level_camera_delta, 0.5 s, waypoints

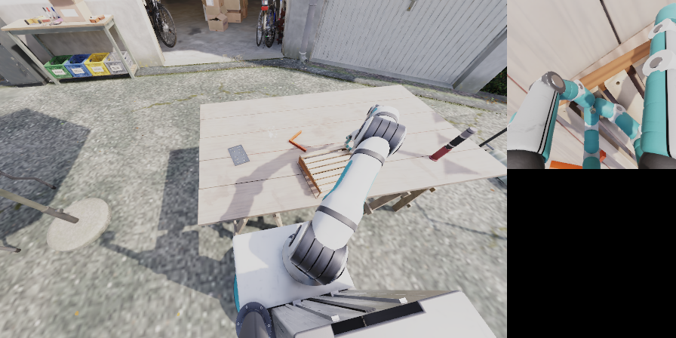R 572 740 654, 0 100 -1, -97 0 -26, 0, tips 0 -8 132, 100 -32 140, 5 7 132, -4 6 132, -97 -32 141. Base. Head -11 55. Camera 1573, 0 82 58, 100 0 0

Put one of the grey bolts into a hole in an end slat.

R500495500500500500501t500501499i504499497m498499498r502499499l500500500 B500500500
